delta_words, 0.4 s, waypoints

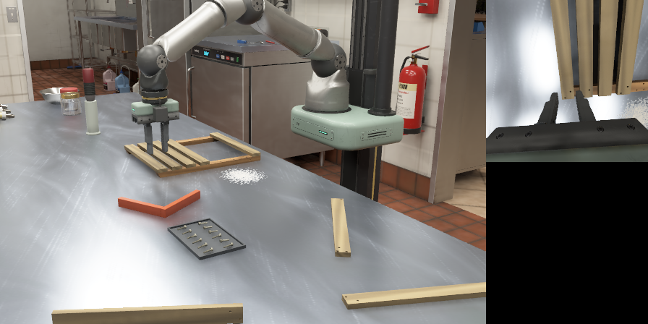R -222 382 1344, 1 100 0, 87 0 50, 29. Base. Camera 455, 0 30 95, 100 0 0

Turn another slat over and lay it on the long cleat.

R up 7 tipaway 0 B500500500
